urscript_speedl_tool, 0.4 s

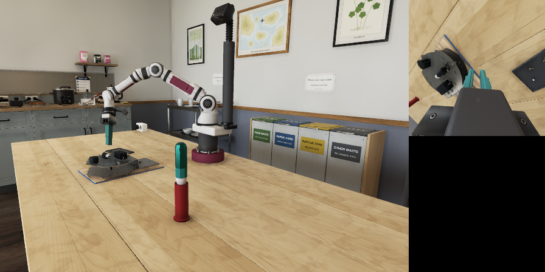R -475 281 1262, 5 94 -34, 8 33 94, 14. Camera 377, 0 19 98, 100 -1 0

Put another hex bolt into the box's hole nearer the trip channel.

speedl(in_tool([-0.004, 0.062, -0.005, -1.03, 0.03, -0.78]), a=5)
rq_move(210)
